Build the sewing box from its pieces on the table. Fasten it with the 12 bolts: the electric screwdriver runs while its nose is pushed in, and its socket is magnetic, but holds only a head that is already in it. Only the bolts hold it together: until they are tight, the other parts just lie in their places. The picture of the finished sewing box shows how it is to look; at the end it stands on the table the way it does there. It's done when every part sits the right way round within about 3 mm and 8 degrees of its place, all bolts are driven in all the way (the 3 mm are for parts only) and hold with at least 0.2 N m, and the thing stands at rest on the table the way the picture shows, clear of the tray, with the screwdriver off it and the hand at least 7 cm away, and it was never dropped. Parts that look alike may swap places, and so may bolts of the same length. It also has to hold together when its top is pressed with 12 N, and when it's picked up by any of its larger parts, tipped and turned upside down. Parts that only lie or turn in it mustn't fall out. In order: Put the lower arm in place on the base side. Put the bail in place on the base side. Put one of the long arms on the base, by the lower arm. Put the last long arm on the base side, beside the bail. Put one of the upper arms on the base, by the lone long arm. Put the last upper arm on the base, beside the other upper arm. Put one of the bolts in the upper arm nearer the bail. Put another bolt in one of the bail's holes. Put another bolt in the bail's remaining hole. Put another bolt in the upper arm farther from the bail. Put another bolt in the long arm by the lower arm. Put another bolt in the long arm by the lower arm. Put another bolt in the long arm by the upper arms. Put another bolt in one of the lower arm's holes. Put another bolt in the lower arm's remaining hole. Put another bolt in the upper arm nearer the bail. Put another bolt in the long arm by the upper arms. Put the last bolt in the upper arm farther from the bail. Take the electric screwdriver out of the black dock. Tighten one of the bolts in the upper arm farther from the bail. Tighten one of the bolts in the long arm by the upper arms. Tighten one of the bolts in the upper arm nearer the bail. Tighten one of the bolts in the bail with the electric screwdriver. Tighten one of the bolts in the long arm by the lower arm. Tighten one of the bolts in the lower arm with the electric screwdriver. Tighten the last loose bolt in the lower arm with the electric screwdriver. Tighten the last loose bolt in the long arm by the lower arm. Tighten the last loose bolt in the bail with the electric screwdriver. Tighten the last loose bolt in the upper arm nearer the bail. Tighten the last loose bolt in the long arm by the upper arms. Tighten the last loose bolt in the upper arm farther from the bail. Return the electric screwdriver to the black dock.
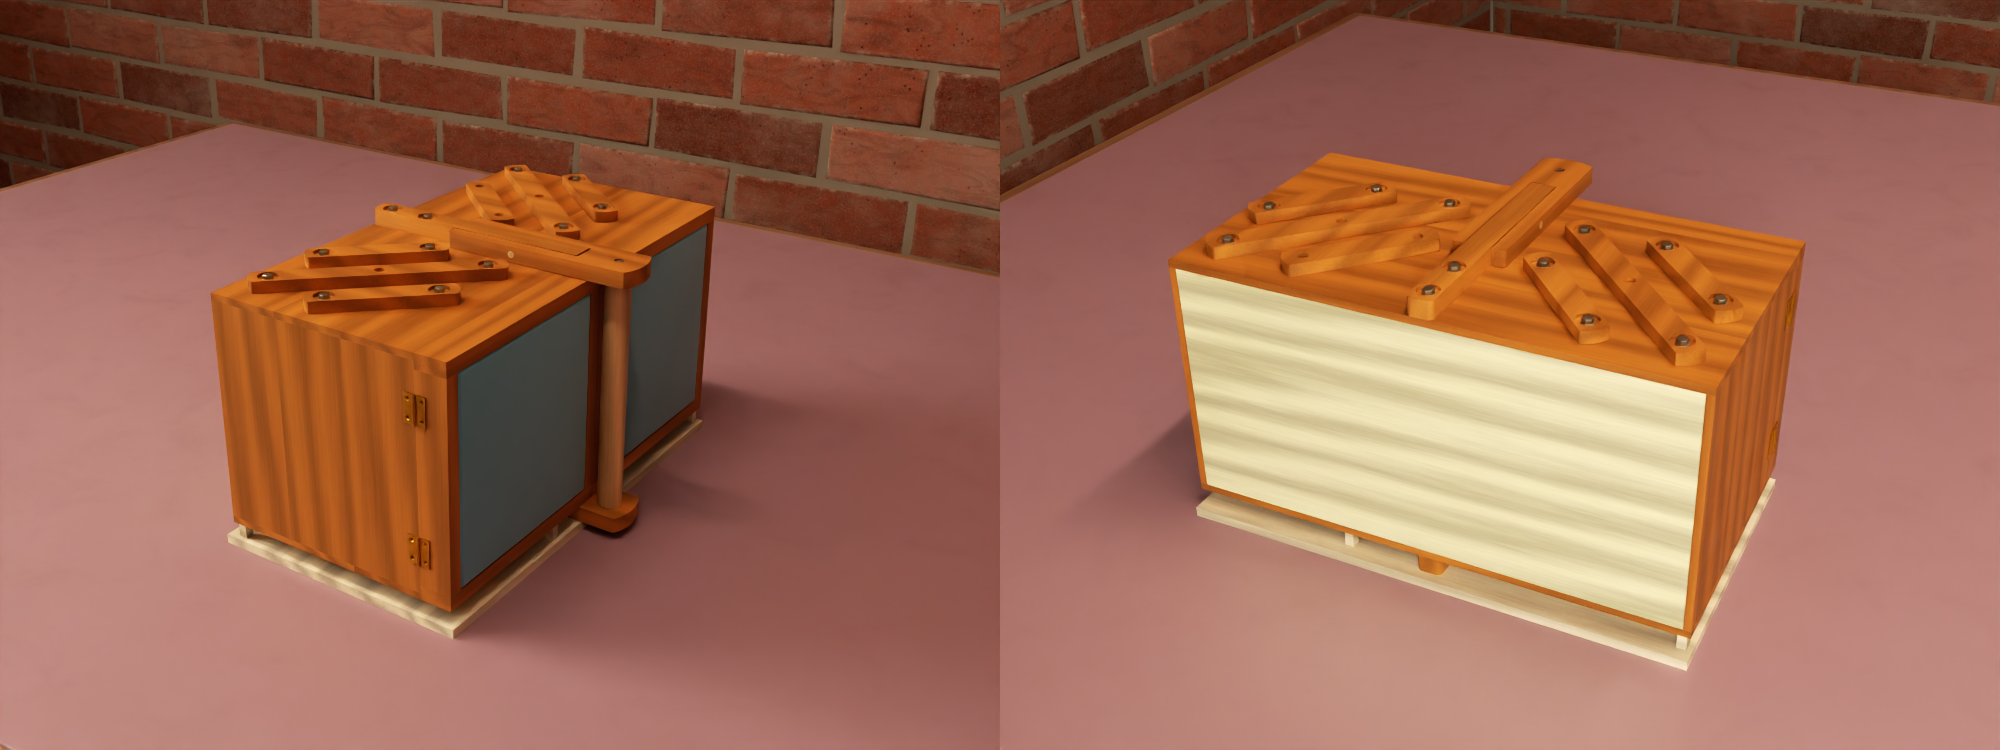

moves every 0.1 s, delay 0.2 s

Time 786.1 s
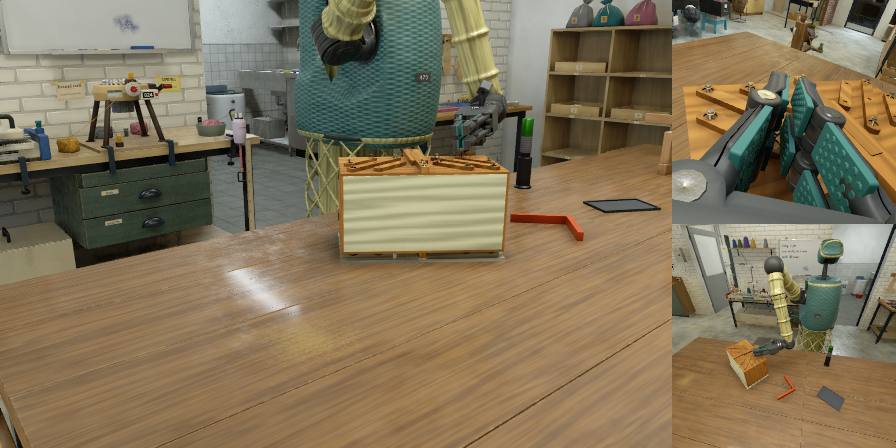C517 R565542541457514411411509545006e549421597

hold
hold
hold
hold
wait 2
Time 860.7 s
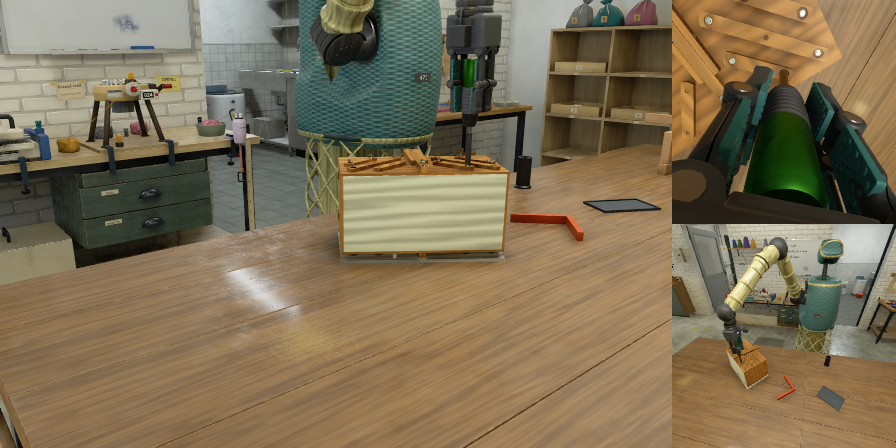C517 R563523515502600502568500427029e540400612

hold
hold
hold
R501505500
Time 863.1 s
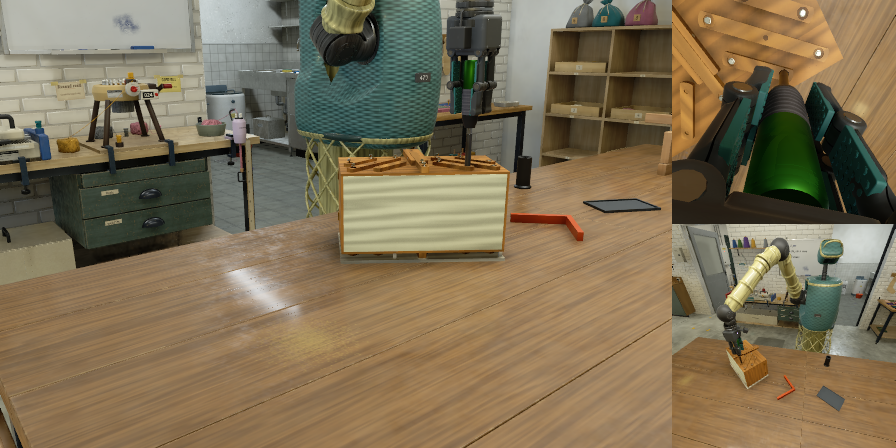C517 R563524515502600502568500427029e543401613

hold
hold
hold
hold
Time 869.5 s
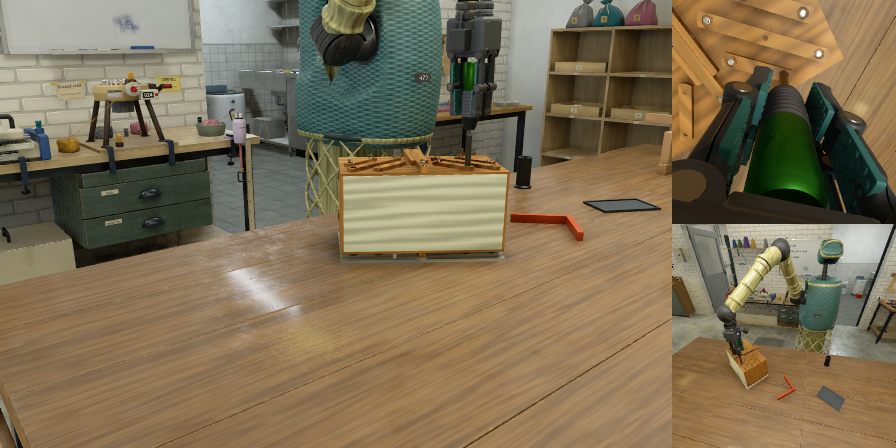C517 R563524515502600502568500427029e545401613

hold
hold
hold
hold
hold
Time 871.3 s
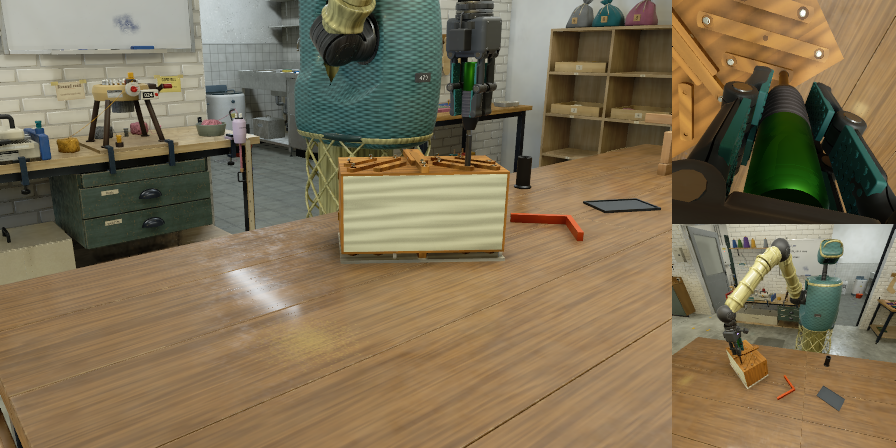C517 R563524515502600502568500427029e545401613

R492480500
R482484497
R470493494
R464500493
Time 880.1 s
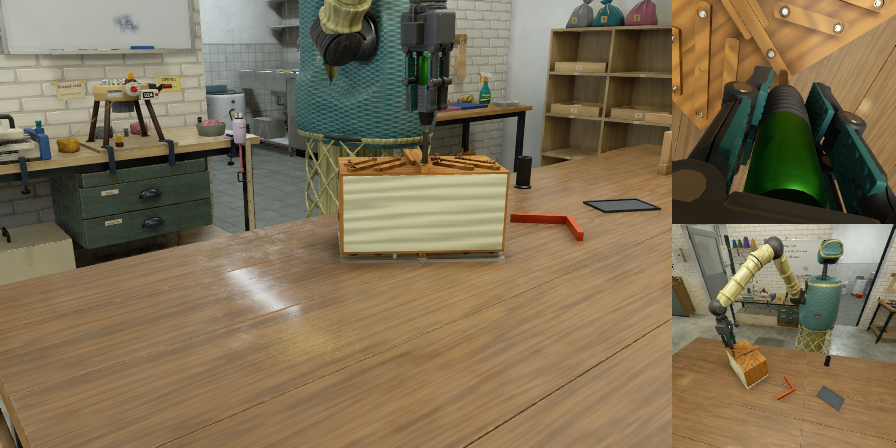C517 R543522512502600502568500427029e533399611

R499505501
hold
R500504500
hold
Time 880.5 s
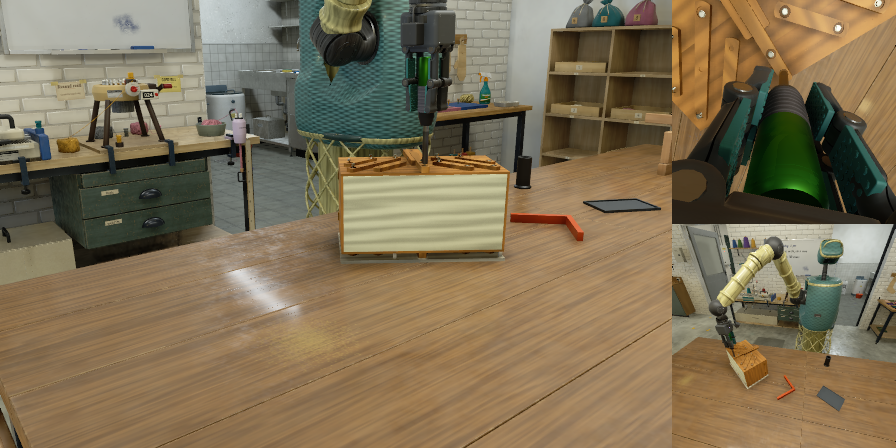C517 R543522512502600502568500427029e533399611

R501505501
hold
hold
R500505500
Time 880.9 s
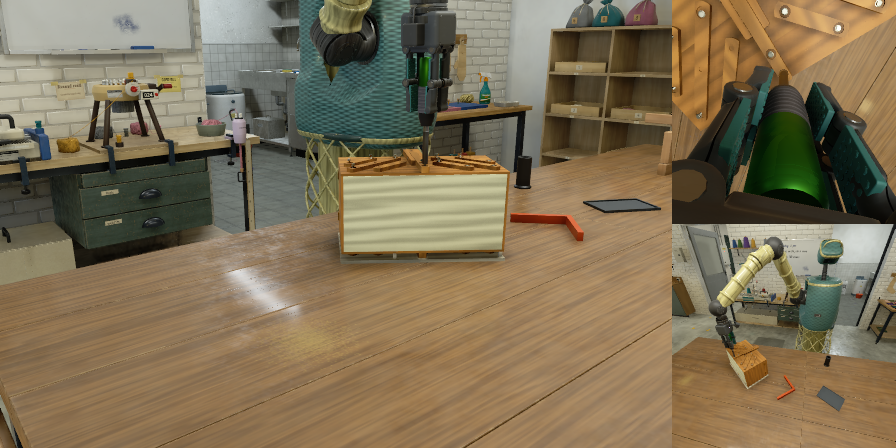C517 R543522511502600502568500427029e533399611

hold
hold
hold
R500505501
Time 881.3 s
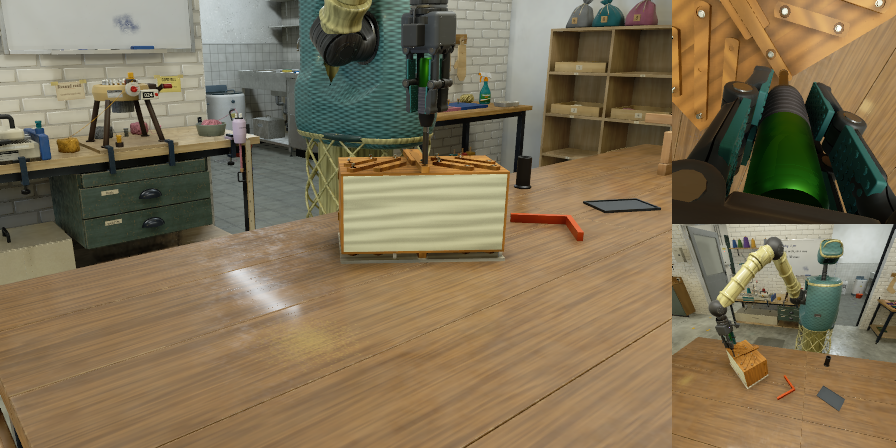C517 R543522511502600503568501427029e533399611

hold
hold
hold
hold
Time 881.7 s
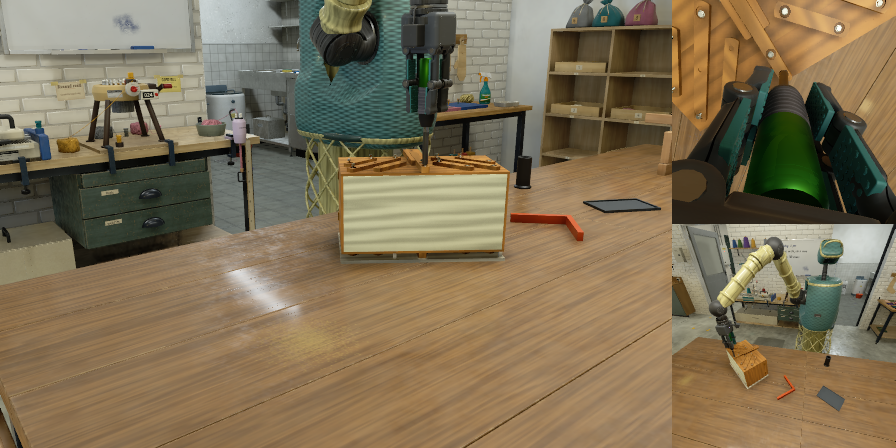C517 R543522511502600502568500427029e533399611

R500505501
hold
hold
hold
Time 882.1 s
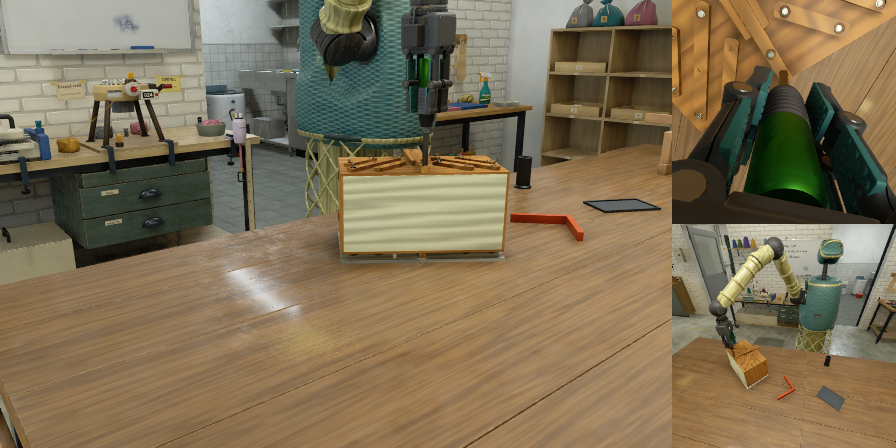C517 R543523512502600502568500427029e533399611

hold
hold
Re506503498
hold
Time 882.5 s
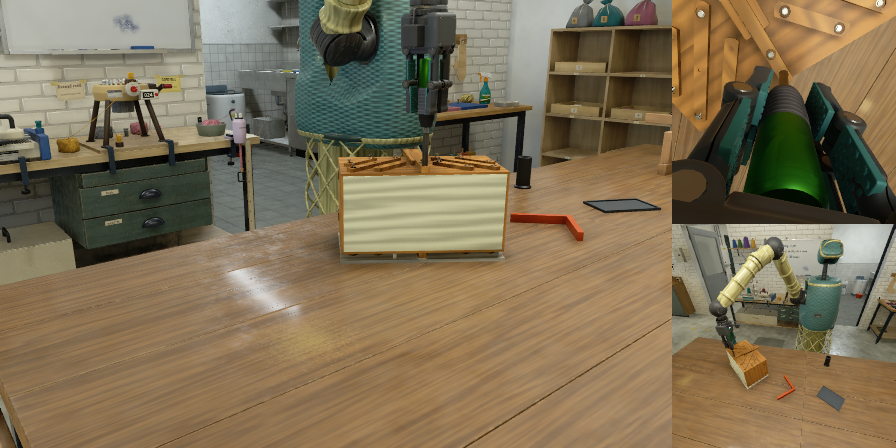C517 R543523512502600502568500427029e533399611

hold
hold
hold
hold
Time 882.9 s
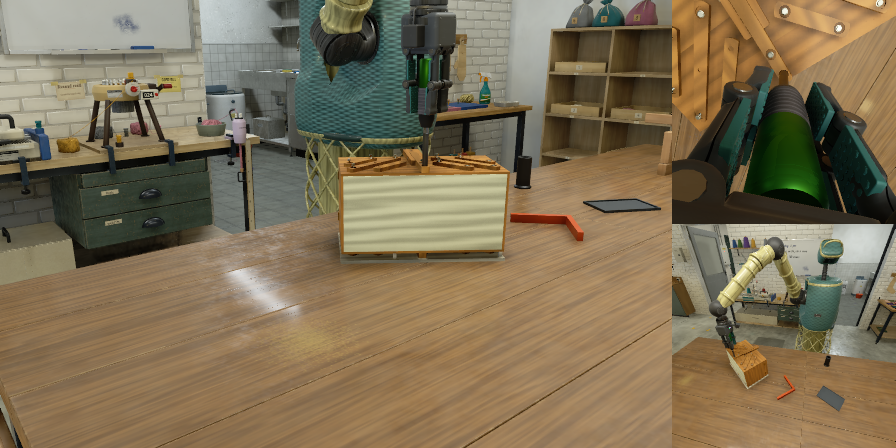C517 R543523511502600502568500427029e535399611

hold
hold
hold
hold
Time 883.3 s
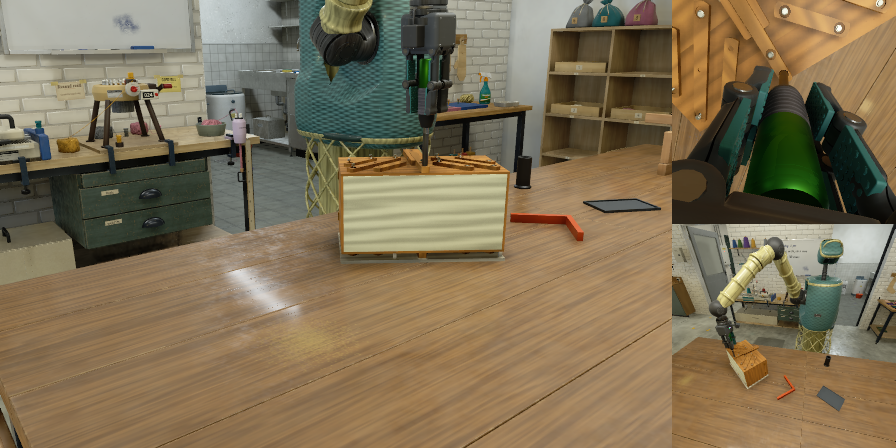C517 R543523511502600502568500427029e535399611

R500505501
hold
hold
R500505500
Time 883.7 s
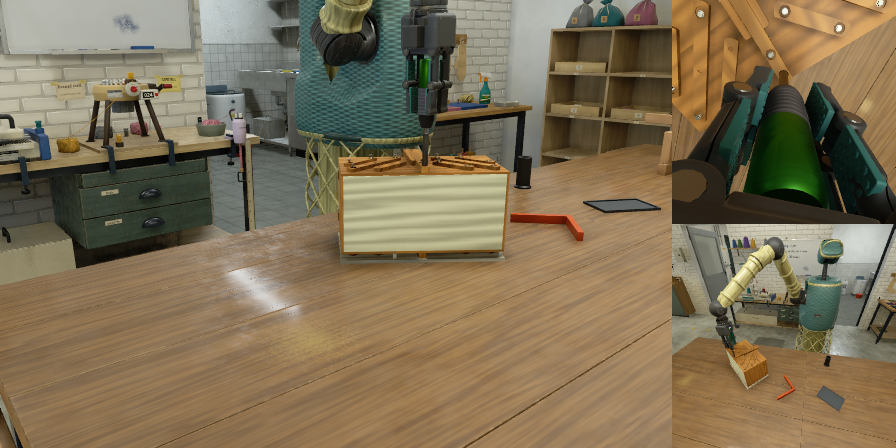C517 R543523512502600502568500427029e535399611

hold
hold
R500505501
hold
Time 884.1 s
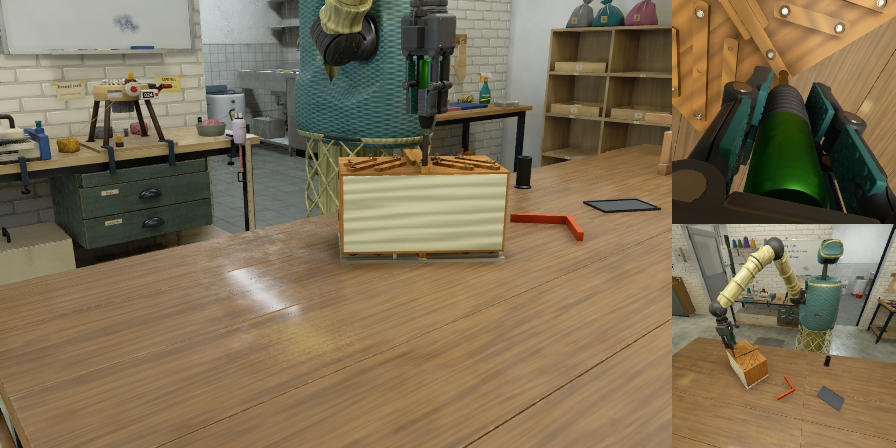C517 R543523511502600503568501427029e535400610

hold
hold
hold
R500505501
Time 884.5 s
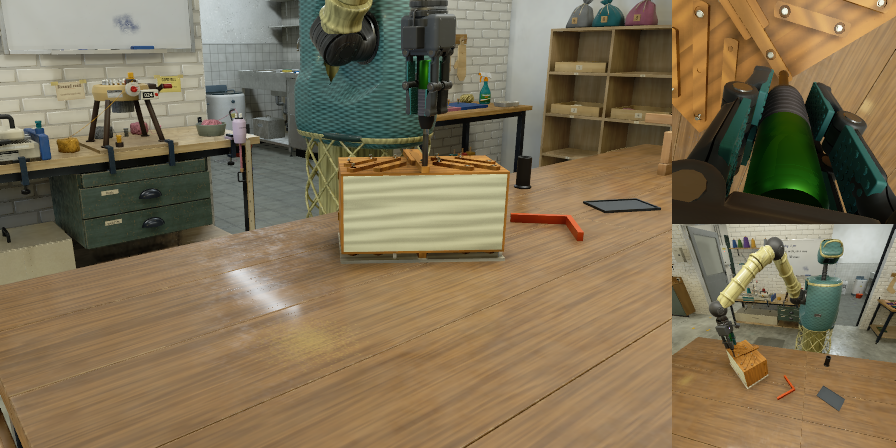C517 R543523511502600502568500427029e535399610

hold
hold
hold
R500505501
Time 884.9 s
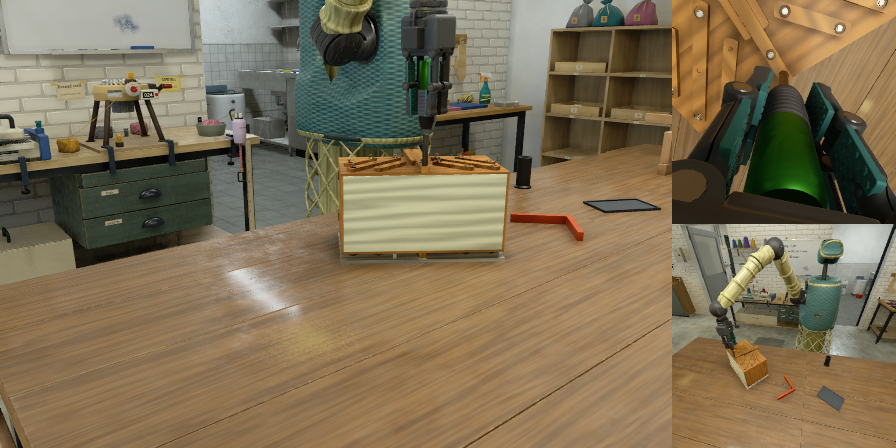C517 R543523512502600502568500427029e535400610

hold
hold
hold
hold
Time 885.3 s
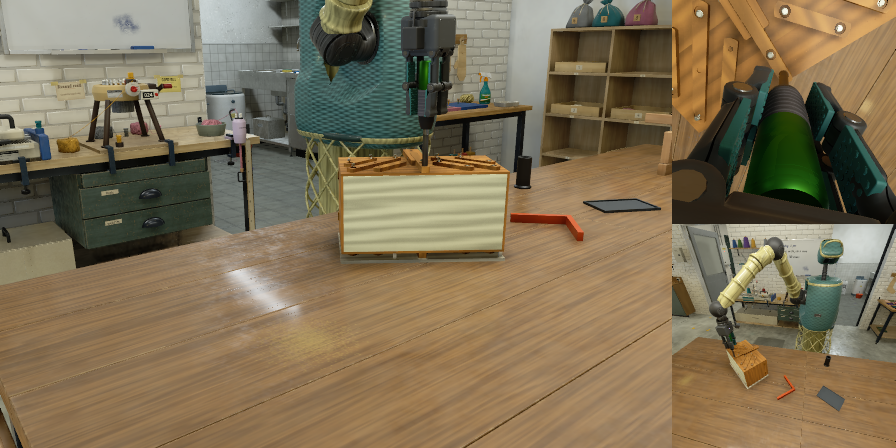C517 R543524512502600502568500427029e535400610

R500506501
hold
R500505500
hold
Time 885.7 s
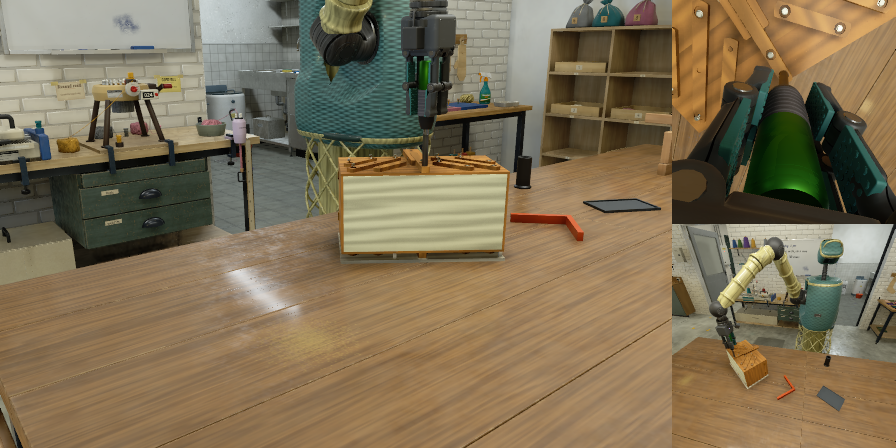C517 R543524512502600502568500427029e535400610

hold
R500505501
hold
hold
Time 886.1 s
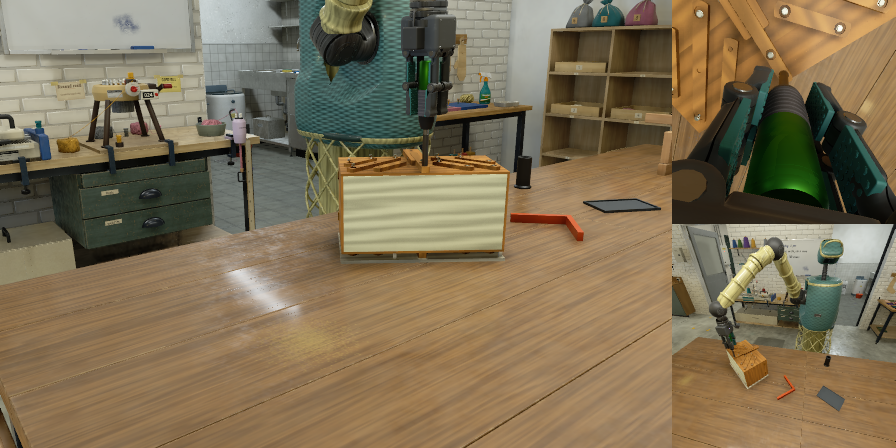C517 R543524511502600503568501427029e535400610

hold
hold
hold
hold
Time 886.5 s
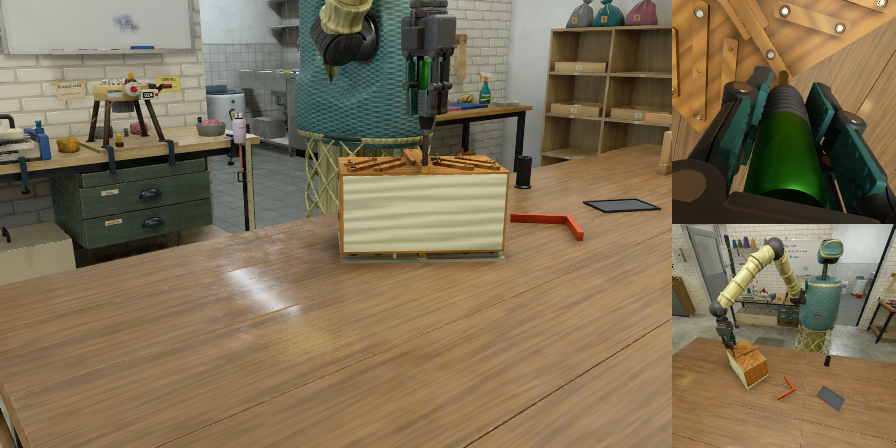C517 R543524511502600503568501427029e535400610

hold
hold
hold
hold
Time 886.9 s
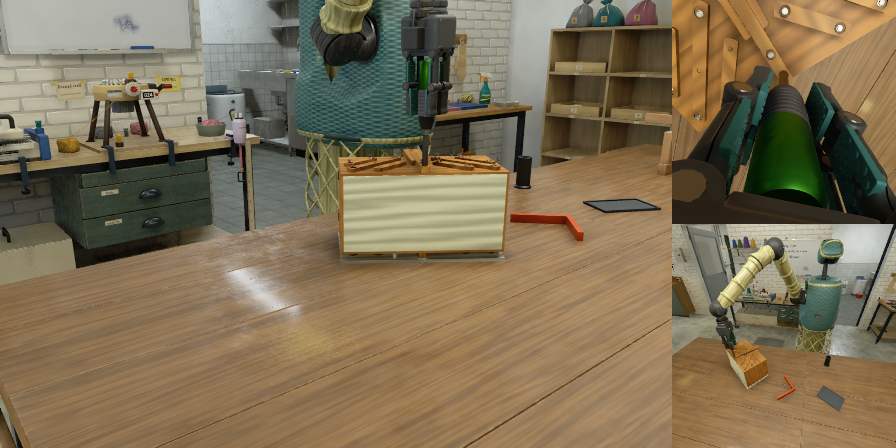C517 R543524511502600502568500427029e535400610

hold
hold
hold
hold
hold
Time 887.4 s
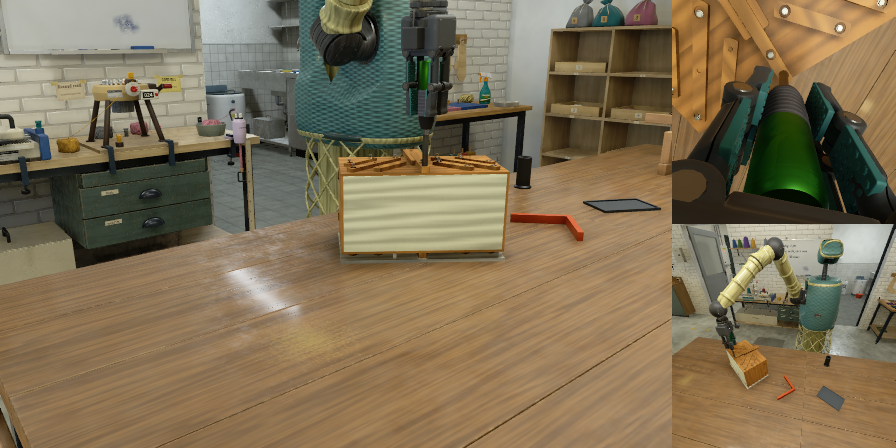C517 R543524511502600502568500427029e535400610

hold
hold
R500506501
hold
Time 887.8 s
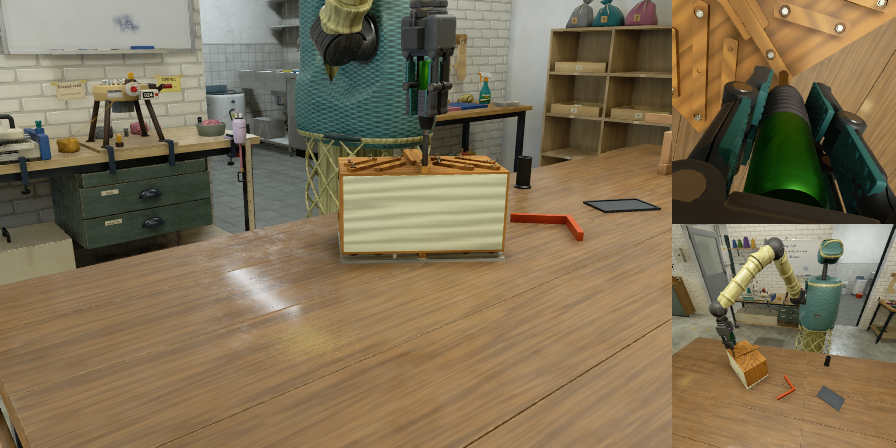C517 R543523511502600503568501427029e535400610

hold
hold
hold
hold
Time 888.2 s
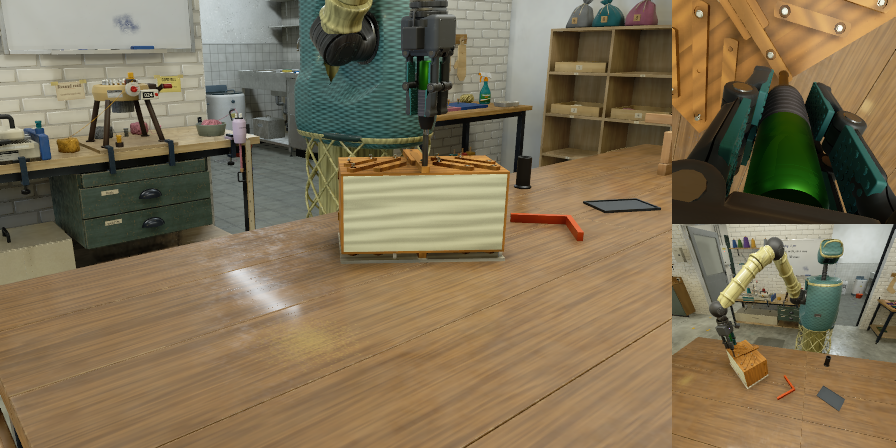C517 R543524511502600502568500427029e535400610

hold
hold
hold
hold
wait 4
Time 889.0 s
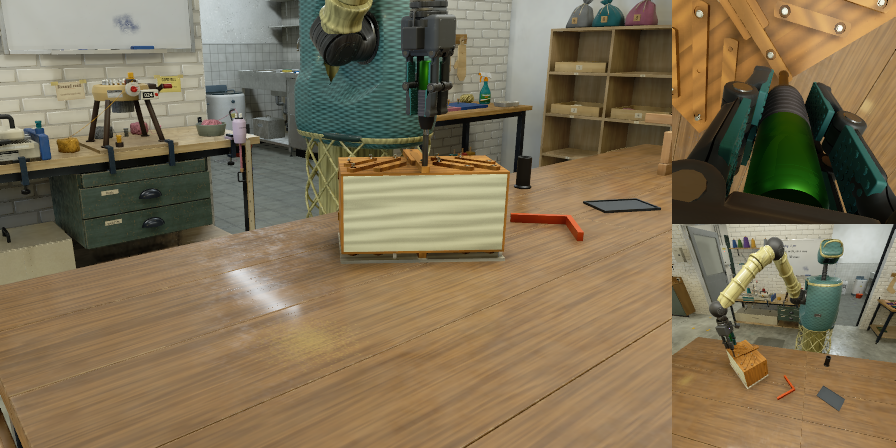C517 R543524511502600502568500427029e535400610

hold
hold
hold
hold
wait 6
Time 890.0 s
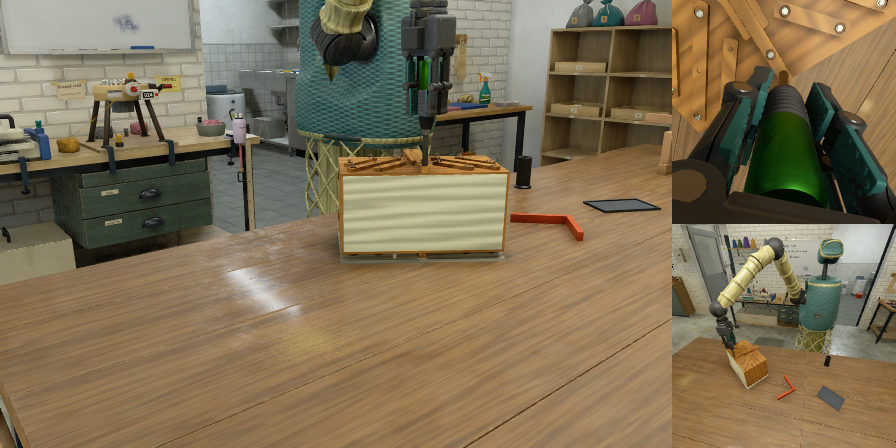C517 R543524511502600502568500427029e535400610

hold
hold
hold
hold
hold
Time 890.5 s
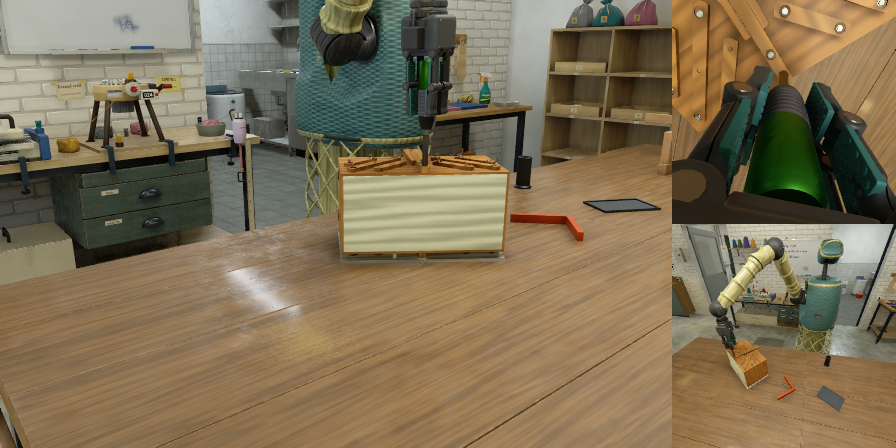C517 R543524511502600502568500427029e535400610

hold
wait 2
R500505501
R500498502
R500488503
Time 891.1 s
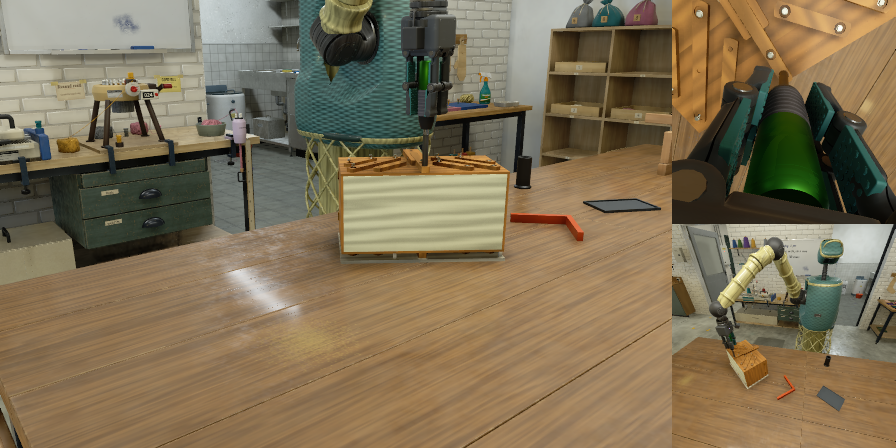C517 R543524511502600502568500427029e535400610

R494485503
R487485502
R475491499
R464497498
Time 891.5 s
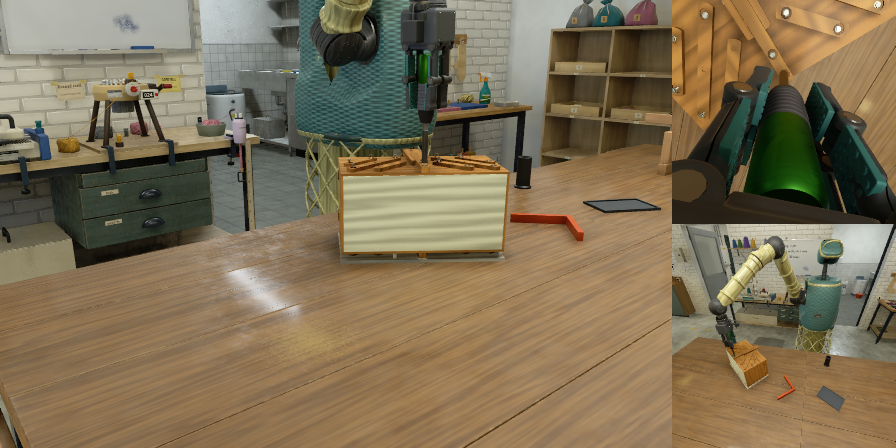C517 R542520512502600503568501427029e534398612

R458500501
R459499504
R461497505
R464497504
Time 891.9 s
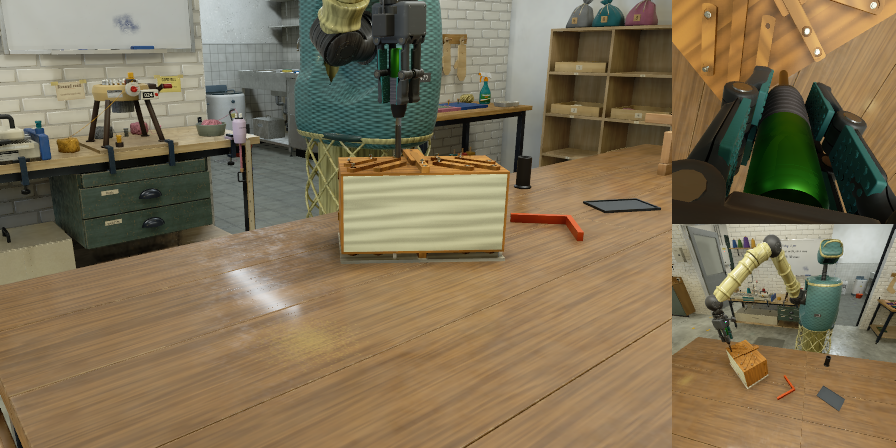C517 R528518512502600503568501427029e526396612

R472498501
R481499499
R490500500
R496500501
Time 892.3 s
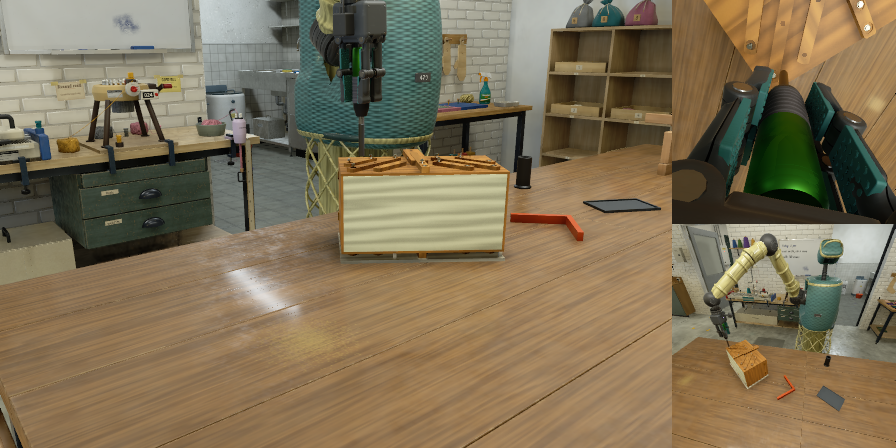C517 R513518513503600503568500427029e517394612

hold
hold
hold
hold
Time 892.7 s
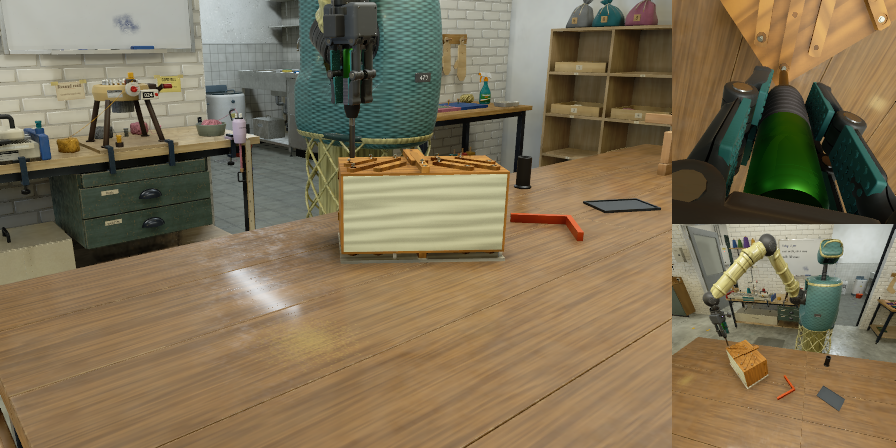C517 R510518513502600503568501427029e515394612

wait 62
R501501501
R502504503
R502507503
R501508502
R501507502
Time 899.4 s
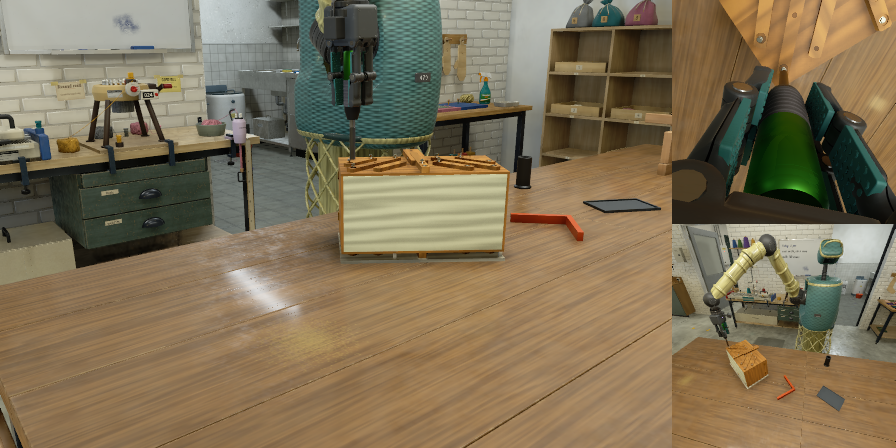C517 R510520513502600503568501427029e515394611

R500505501
R500505501
hold
hold
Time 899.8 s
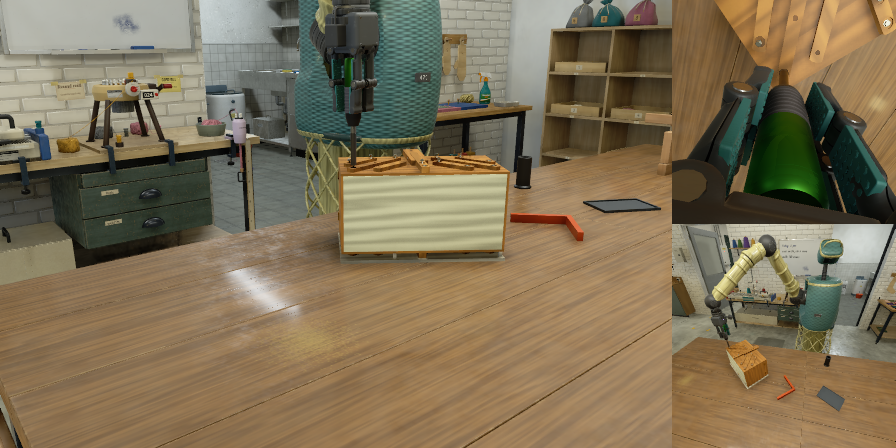C517 R510522514502600503568501427029e516395610

R500503500
hold
R500504500
hold
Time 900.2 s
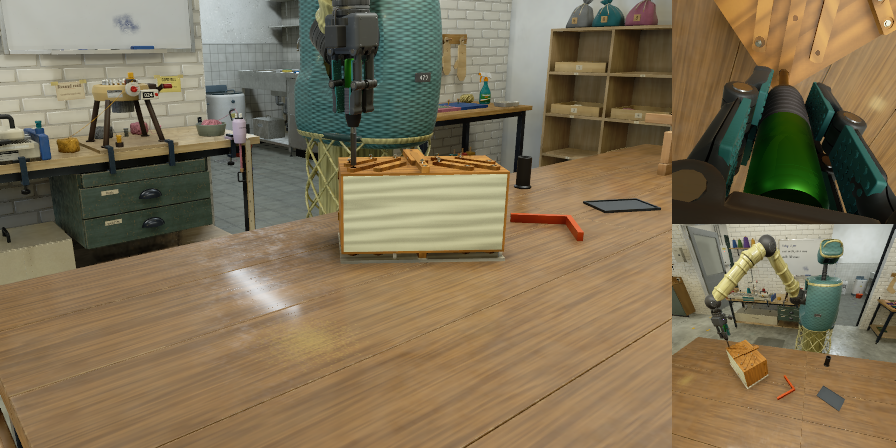C517 R510522514502600503568500427029e516395610

R500504501
hold
hold
R500504500
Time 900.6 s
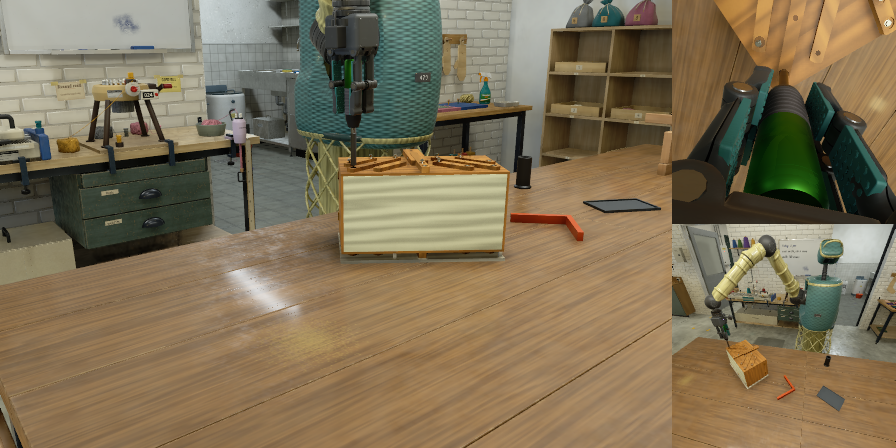C517 R510523514502600503568501427029e516395610

hold
hold
R500504501
hold
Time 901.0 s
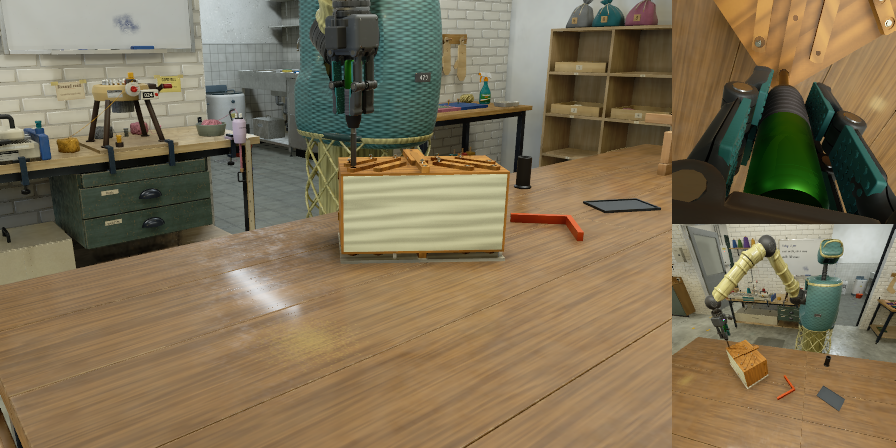C517 R510523514502600503568501427029e516396610

hold
R500504500
hold
R500505501
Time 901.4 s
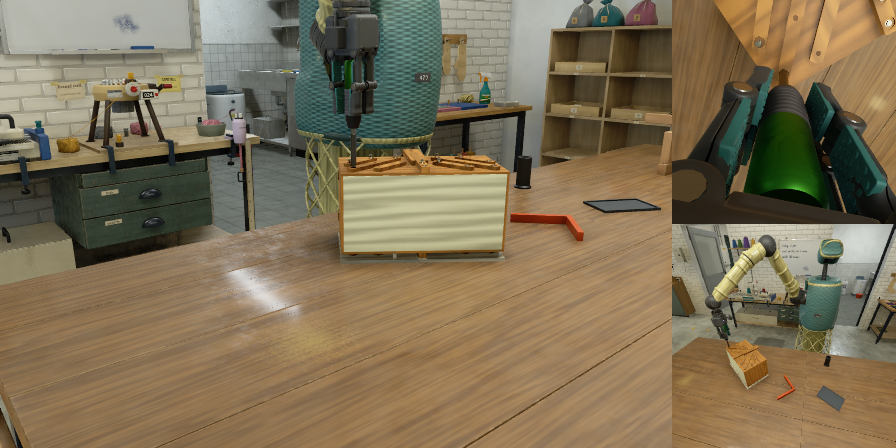C517 R510523514502600502568500427029e516395610

hold
hold
hold
hold
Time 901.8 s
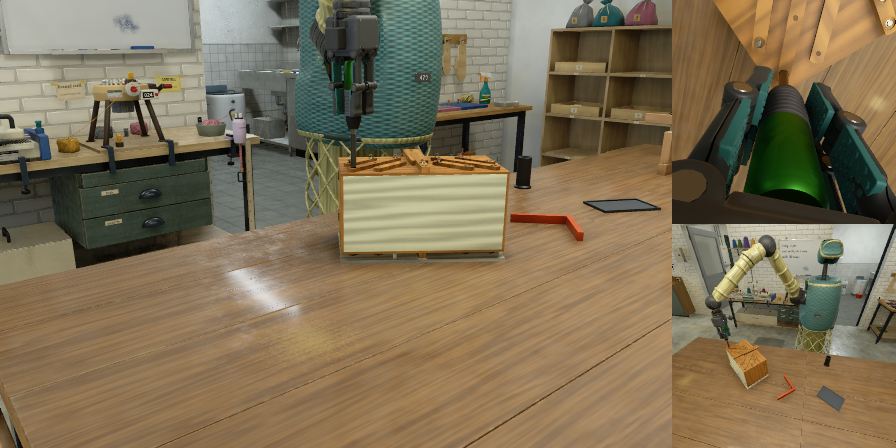C517 R510523514502600502568500427029e516396610

hold
hold
hold
hold
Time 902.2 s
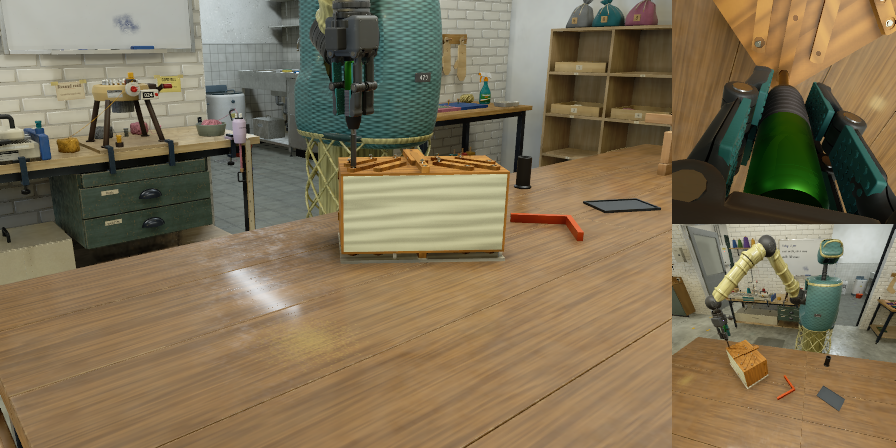C517 R510523514502600502568500427029e516396610

hold
hold
Re511504498
hold
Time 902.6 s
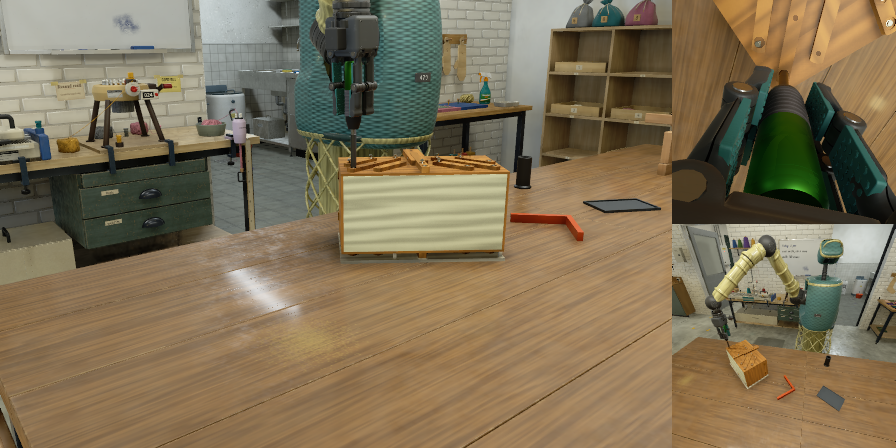C517 R510523514502600502568500427029e516396610

hold
hold
hold
hold
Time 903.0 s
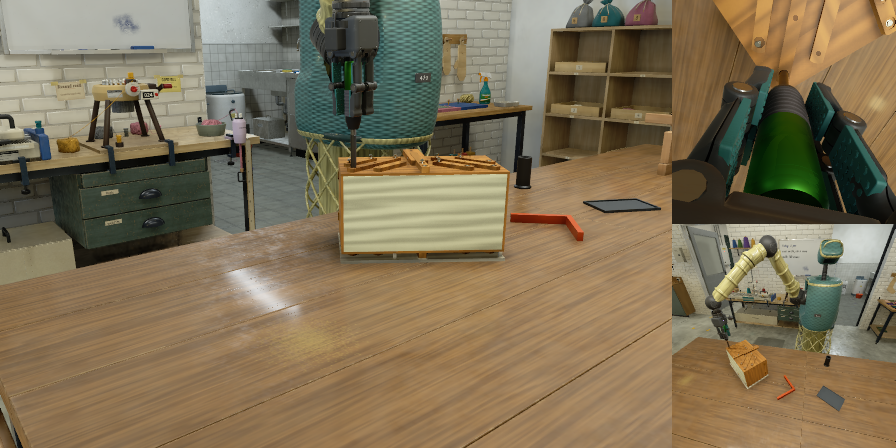C517 R510523514502600502568500427029e519396610

hold
hold
hold
hold
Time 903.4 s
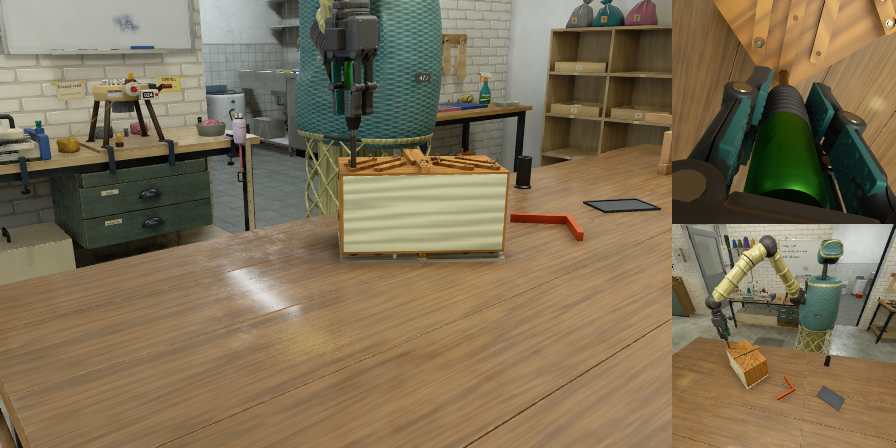C517 R510524514502600502568500427029e519396610

hold
hold
hold
hold
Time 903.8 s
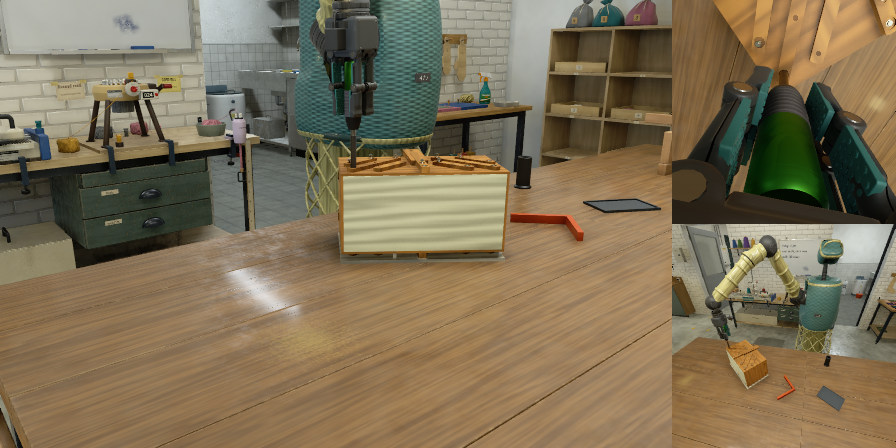C517 R510524514502600502568500427029e519396610

hold
R501504500
hold
R501504501
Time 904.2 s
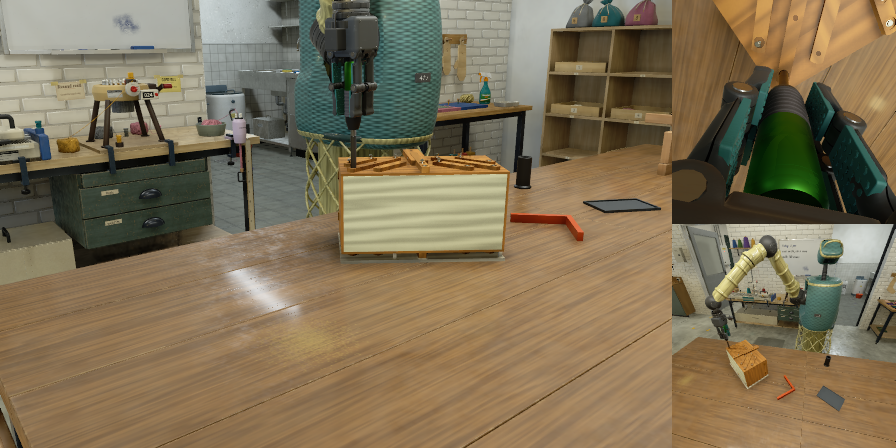C517 R510524514502600502568500427029e519396610

R500504501
hold
R500504500
hold
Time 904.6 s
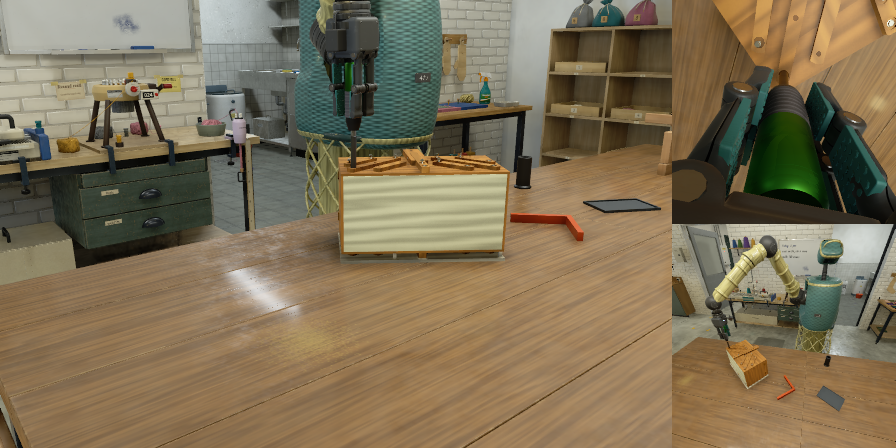C517 R510524514502600502568500427029e519396610

hold
R501504501
hold
hold
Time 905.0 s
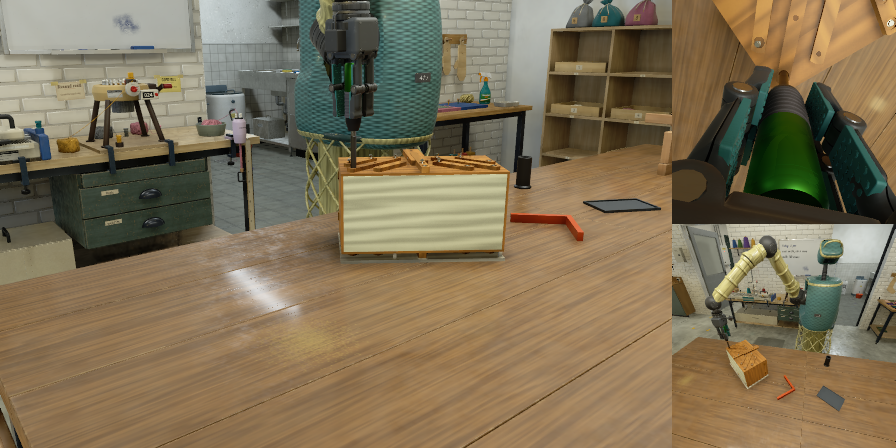C517 R510524514502600503568501427029e519397610

R500505501
hold
hold
R500504500
